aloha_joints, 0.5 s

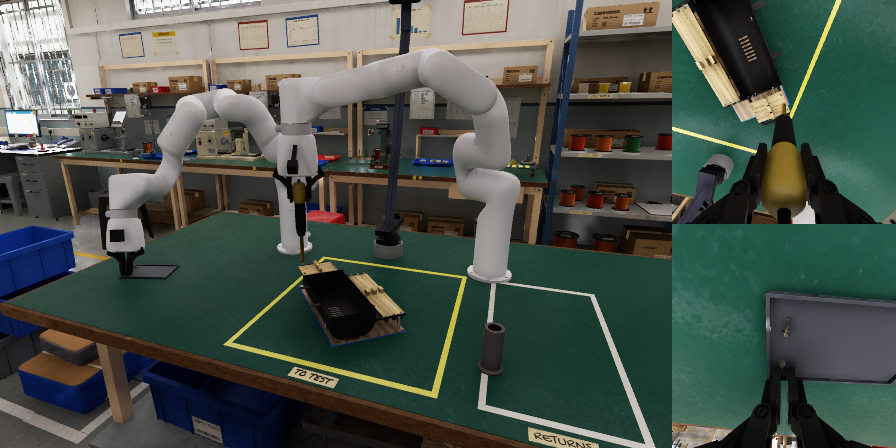R joints -31 30 -18 114 38 38 81, 452 -708 33, 24 10 -97, -38 92 0, 7. L joints 32 19 33 87 -11 77 -94, 350 -148 285, 1 0 -100, 34 -94 0, 34. Camera 1280 342 530, -88 -37 -30, -38 92 -2
[0.552, 0.326, 0.580, 1.517, -0.188, 1.352, -1.648, 0.39, -0.544, 0.520, -0.306, 1.990, 0.669, 0.666, 1.410, 0.08]

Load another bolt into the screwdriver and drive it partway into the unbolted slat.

[0.550, 0.328, 0.579, 1.539, -0.190, 1.328, -1.647, 0.00, -0.544, 0.520, -0.306, 1.990, 0.670, 0.665, 1.409, 0.10]
